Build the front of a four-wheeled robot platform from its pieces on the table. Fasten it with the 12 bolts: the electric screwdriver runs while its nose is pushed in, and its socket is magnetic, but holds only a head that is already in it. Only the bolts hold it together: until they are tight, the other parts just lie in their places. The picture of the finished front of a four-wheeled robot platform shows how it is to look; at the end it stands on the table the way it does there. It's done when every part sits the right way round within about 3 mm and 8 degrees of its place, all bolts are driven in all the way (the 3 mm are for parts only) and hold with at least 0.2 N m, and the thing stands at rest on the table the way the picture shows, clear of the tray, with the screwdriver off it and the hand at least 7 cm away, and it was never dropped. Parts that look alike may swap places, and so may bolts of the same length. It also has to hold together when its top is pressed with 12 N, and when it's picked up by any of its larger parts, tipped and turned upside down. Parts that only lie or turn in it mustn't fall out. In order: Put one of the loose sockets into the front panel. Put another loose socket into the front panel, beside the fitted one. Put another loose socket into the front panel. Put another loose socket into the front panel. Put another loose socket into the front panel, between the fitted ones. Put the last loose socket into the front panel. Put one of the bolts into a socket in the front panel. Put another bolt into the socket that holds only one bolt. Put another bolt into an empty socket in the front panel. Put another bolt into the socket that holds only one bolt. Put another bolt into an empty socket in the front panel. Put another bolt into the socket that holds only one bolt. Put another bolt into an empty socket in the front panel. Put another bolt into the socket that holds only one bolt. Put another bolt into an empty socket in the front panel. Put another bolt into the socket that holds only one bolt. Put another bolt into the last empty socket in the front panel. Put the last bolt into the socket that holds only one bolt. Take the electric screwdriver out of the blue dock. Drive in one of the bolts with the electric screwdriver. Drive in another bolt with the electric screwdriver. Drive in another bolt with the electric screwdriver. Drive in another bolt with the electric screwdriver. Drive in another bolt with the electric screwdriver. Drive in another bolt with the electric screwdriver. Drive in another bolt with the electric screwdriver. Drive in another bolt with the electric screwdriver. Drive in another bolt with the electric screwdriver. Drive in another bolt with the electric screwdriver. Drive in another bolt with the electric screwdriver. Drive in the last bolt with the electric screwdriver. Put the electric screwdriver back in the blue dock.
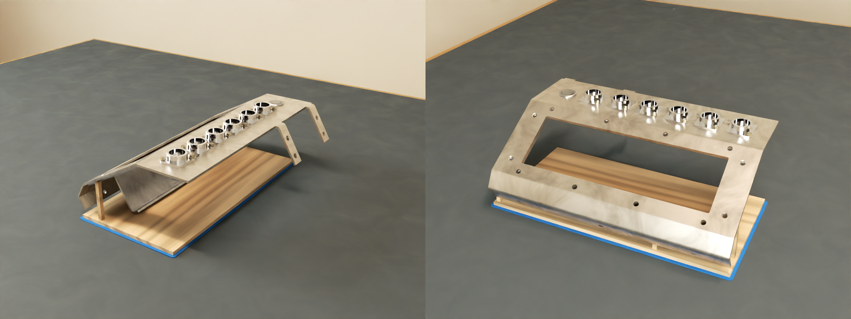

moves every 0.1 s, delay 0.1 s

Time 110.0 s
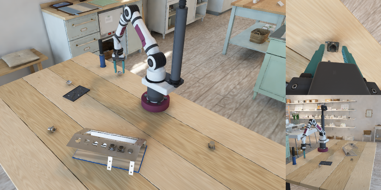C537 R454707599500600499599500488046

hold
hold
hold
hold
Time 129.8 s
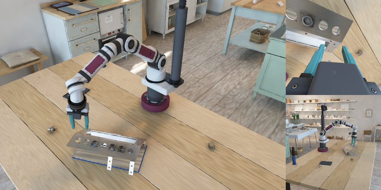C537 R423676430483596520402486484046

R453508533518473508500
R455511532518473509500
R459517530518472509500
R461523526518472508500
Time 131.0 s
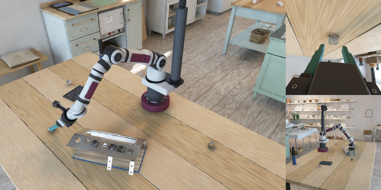C537 R383703456433568530459500409046

R498504500
hold
hold
hold
hold
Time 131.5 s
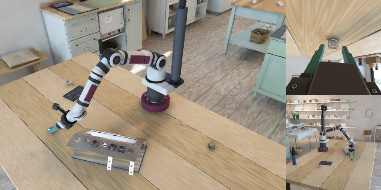C537 R382704456432567530459500409046

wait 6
R500502500
R498506500500499501500
R496509500
R496509501
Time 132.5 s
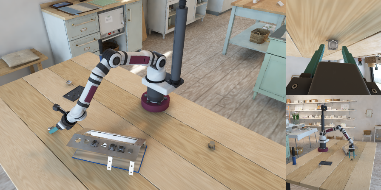C537 R381707456432567529460500408046

R498508501
R498506501
R499504501
R499503500
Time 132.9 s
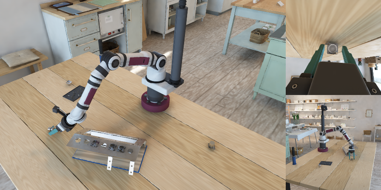C537 R381709457432567529460499408046

R500502500
R500501500
hold
R500500500500500500470
hold
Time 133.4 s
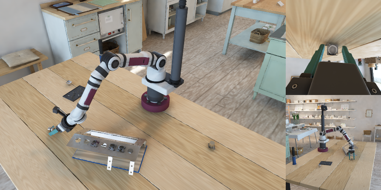C537 R381710457432567529460499408046

hold
hold
hold
hold
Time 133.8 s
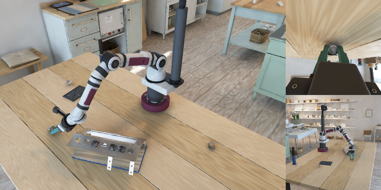C537 R381710457432567529460499408023

hold
R500500500500500500490
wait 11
R500494500
R501484500
R503474499498503499500
R506468497494507496500
R509467495489512492500
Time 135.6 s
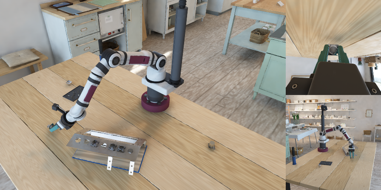C537 R381702457433568530458498409023

R511469492484517489500
R513471489482520488500
R516471488481521487500
R517472486480521486500
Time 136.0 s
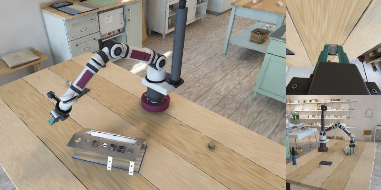C537 R387690453452583526436487424023

R518472484479522486500
R519473481479522486500
R521475479480521487500
R523479477480521487500
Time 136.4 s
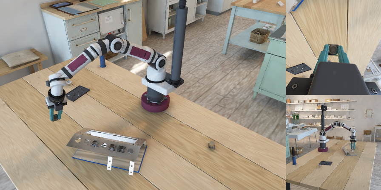C537 R394678446475596511414484452023

R524481476480522486500
R526484474480522486500
R527487474479522486500
R528489474479521486500
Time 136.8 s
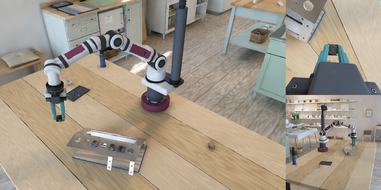C537 R405671435494599488402492484023

R528490474479521486500
R529493473480521486500
R529497472480521486500
R525505475483518488500
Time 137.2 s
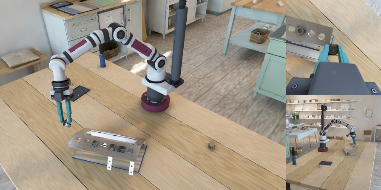C537 R416667425505592460402511514023

R518514482487514491500
R510519490492509494500
R504520496
R501515499499501499500
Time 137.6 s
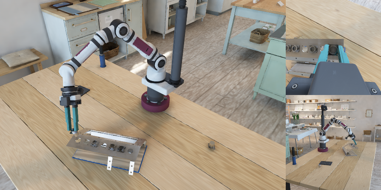C537 R423673418506583445407525528023

R500507500
hold
hold
hold
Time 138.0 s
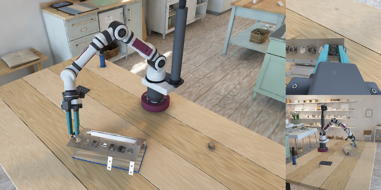C537 R423676418506583445408526528023

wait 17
R501501500501500500500
R502504501502500501500
R502505500502499502500
R500505500
R499504500501500500500
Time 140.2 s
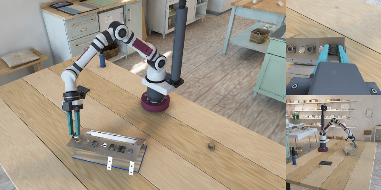C537 R423678418505585447407523528023

R499502501
R499501501
hold
R499501501500500501500
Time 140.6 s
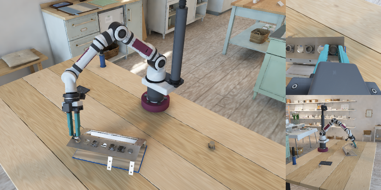C537 R423679418505585447407524528023

R499501501501500503500
R500502501502500505500
R501502500503500507500
R502502500503500508500
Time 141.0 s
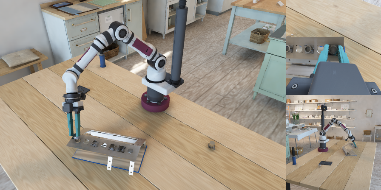C537 R423679418502586448406519529023

R502502499503500509500
R502503499503500510500
R503503500503500510500
R502504500503499508500
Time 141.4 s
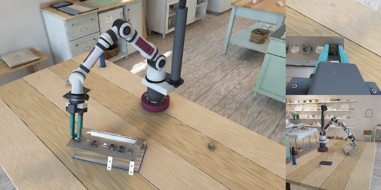C537 R424680418489587452405505530023

R502503500502499505500
R501504500501500503500
R501505500
R501505500
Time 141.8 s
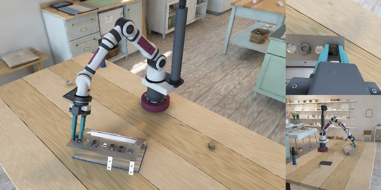C537 R425682418483587454405498530023

R500504501
R500503501
R500504501
R500504500
